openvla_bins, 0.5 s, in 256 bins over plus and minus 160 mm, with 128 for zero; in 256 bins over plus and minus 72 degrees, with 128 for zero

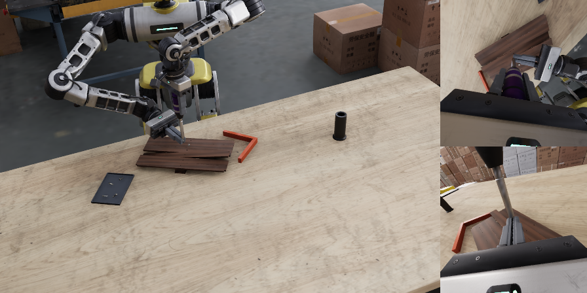R -132 -24 1845, 70 55 -45, -71 46 -54, 2. L -132 -123 1763, 7 80 60, -62 -43 65, 33. Base. Camera 1139, -7 -81 -59

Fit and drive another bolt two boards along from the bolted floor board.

128 128 128 128 128 128 0 128 129 128 127 126 126 35 128 128 128
